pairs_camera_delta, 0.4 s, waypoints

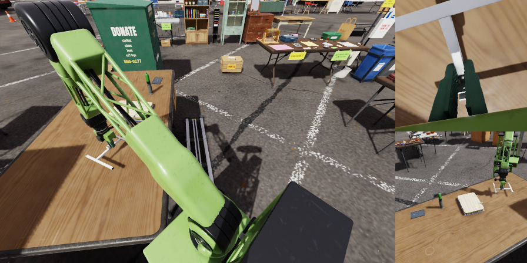R -537 95 944, 1 71 70, 91 29 -30, 11. Base. Camera 790, 0 -71 -71

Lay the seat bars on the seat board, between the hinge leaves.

position x=-12 y=-74 z=+59 rotation rx=+0.4 ry=-17.7 rz=-17.1 grip=-11
